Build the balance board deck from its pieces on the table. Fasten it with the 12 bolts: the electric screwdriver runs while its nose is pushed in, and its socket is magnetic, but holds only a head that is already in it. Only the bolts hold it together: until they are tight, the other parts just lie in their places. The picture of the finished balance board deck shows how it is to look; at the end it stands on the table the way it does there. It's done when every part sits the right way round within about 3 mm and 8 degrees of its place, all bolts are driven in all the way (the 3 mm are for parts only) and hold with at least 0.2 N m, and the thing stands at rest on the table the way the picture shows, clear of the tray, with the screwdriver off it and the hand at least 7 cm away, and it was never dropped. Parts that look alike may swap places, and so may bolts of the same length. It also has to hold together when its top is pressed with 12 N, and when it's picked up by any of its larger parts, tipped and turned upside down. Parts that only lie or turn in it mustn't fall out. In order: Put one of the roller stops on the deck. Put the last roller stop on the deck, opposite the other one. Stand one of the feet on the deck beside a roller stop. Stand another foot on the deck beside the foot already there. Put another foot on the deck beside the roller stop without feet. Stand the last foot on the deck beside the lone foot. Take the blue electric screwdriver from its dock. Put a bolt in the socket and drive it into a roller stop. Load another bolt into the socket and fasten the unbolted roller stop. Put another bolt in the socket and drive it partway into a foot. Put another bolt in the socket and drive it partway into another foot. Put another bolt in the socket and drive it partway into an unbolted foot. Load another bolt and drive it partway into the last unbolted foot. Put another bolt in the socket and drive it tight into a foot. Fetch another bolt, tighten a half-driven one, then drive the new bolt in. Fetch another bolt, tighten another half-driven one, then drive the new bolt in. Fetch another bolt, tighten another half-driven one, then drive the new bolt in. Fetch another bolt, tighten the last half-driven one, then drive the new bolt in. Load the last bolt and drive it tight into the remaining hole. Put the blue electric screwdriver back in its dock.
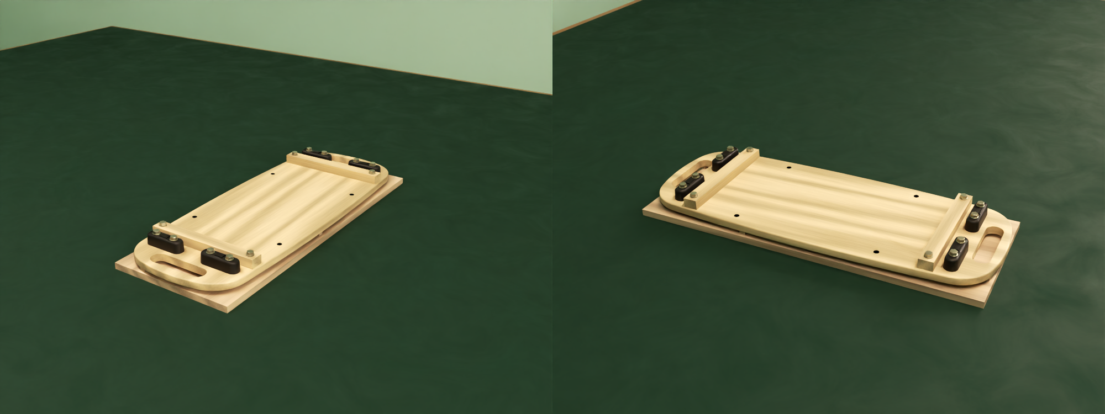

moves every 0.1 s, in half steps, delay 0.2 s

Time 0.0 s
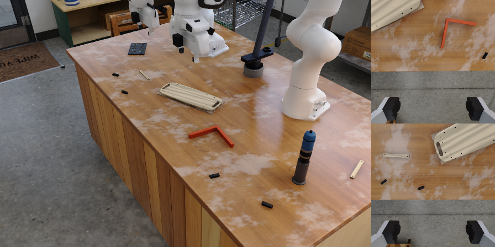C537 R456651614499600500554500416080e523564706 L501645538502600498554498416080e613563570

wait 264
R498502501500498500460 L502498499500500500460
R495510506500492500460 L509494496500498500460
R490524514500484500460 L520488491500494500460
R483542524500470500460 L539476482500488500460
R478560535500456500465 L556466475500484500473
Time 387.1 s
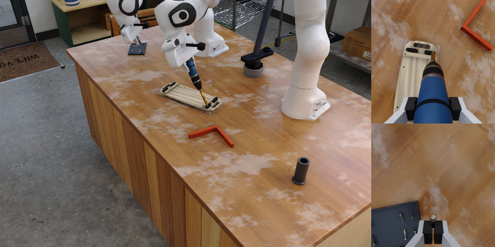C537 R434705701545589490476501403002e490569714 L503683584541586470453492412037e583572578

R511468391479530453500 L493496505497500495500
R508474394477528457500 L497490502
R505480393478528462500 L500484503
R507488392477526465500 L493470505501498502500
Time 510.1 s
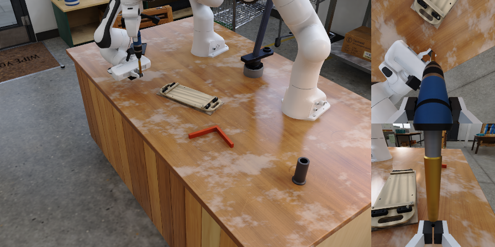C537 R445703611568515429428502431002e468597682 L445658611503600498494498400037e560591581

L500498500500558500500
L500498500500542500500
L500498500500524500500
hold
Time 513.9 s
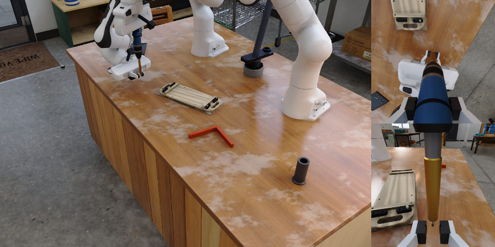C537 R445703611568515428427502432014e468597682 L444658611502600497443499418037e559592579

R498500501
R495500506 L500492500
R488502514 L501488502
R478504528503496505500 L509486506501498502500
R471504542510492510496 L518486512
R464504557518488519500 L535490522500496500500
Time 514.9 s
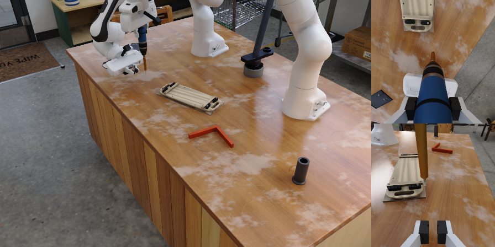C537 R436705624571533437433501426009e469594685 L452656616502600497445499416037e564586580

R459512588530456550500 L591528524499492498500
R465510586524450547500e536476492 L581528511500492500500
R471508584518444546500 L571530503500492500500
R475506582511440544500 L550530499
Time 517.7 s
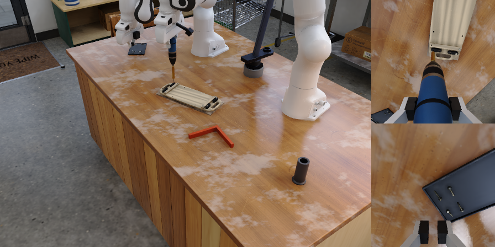C537 R422713716499600500547501588010e486571718 L482672624502600497454498411037e582573580

R506520525498460497500
R503526515499476498500
R501528509502490499500
R500522503502496499500
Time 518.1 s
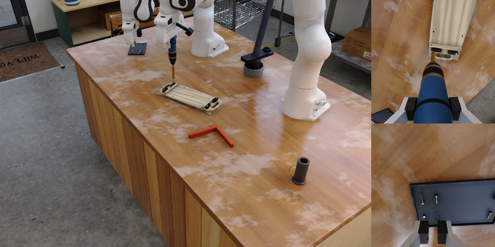C537 R423716723502600499507501600010e484572722 L482672624502600497454498411037e582573580

R498514501
R498506501
hold
R500500500
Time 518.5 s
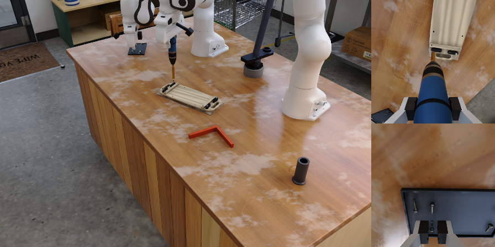C537 R423721724503600499501501600010e480574723 L482672624502600497454498411037e582573580

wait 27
L500498500
L502502499
L500504497
L500506497
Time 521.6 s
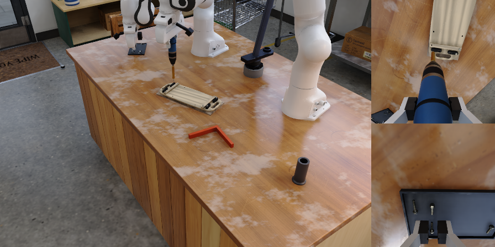C537 R423721724503600499501501600010e479575723 L482672624502600497454498411037e582573580

L500504497
L500504500
L500504500
L500504500
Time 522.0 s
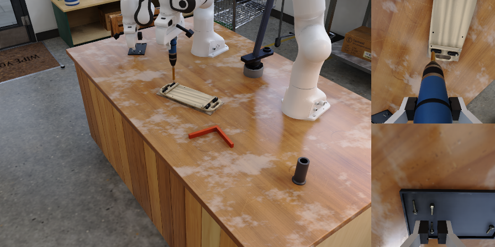C537 R423721724503600499501501600010e479575723 L482674623502600497454498411037e582573580

L500502500
L498502501
hold
L498502501
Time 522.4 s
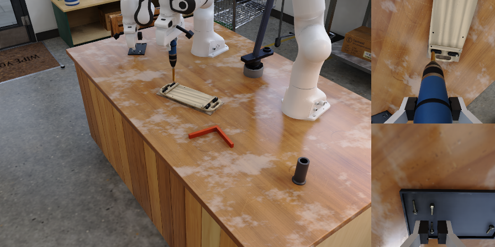C537 R423721724503600499501501600010e479575723 L482675623502600497454498411037e581573580

L498502501
L500504500
L500502500
L500502500
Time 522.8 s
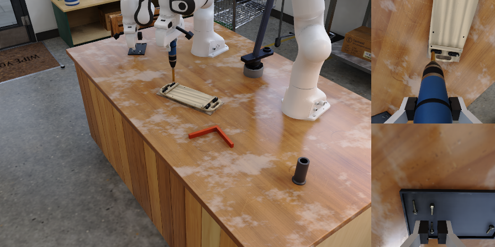C537 R423721724503600499501501600010e479575723 L482676623502600497454498411037e581574580

hold
L498500501
hold
L500500497
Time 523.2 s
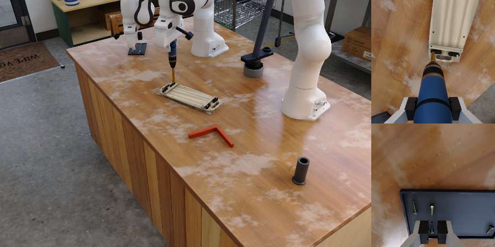C537 R423721724503600499501501600010e479575723 L482677623502600497454498411037e580574580

L502500496
L503500498
hold
L504502502
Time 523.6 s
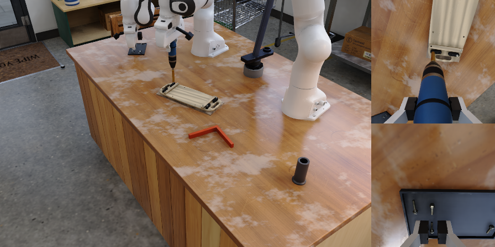C537 R423721724503600499501501600010e479575723 L482677623502600497454498411037e580574580

hold
L500500503
hold
L498500501
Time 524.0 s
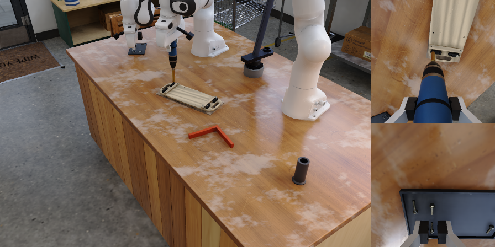C537 R423721724503600499501501600010e479575723 L482677623501600496454497411037e581574580

L499500498
hold
hold
hold
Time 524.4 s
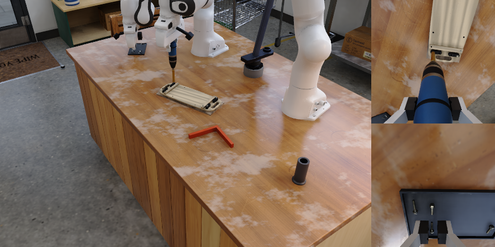C537 R423721724503600499501501600010e479575723 L482677623502600496454498411037e580574580

hold
hold
hold
hold
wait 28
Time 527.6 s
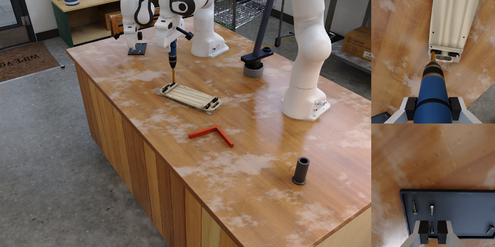C537 R423721724503600499501501600010e479575723 L482677623502600497454498411037e580574580

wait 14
R500502500
R500508500 L500504500
R500514500500498500500
R499516498 L499506498
R499516498 L499506498
R502512499
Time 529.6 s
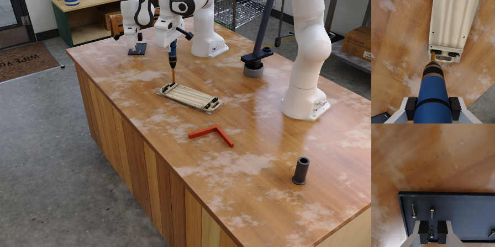C537 R423723724503600499500501600010e478576723 L482677623502600496454498411037e580574580

R500508500 L502506499
R500506500
L500506500
L500506500
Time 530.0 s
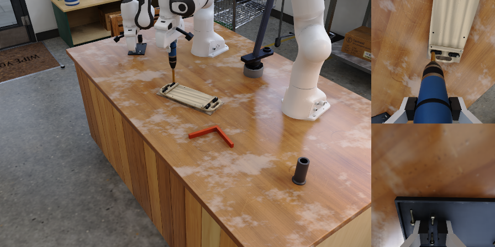C537 R423725724503600499500501600010e475577723 L482678623502600497454498411037e580574580

R500500500
hold
L500506500
hold
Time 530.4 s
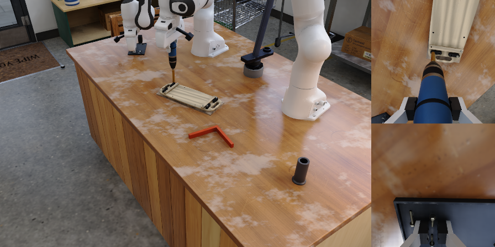C537 R423726724503600499500501600010e475578723 L482678623502600497454498411037e580574580

hold
L500506500
hold
hold
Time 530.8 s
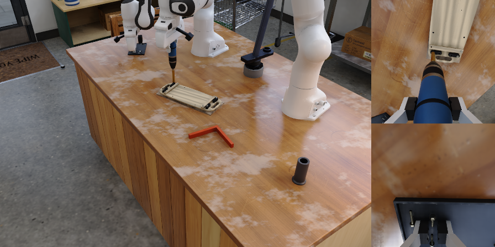C537 R423726724503600499500501600010e475578723 L482678623502600496454498411037e580574580

L502506499
hold
hold
L500506500
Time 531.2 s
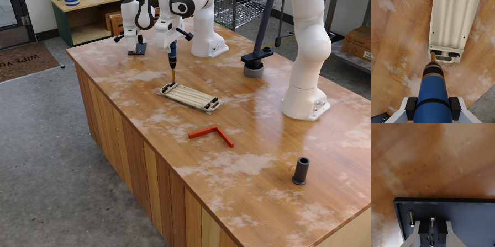C537 R423726724503600499500501600010e475578723 L482678623502600497454498411037e580574580

hold
hold
hold
L500502500
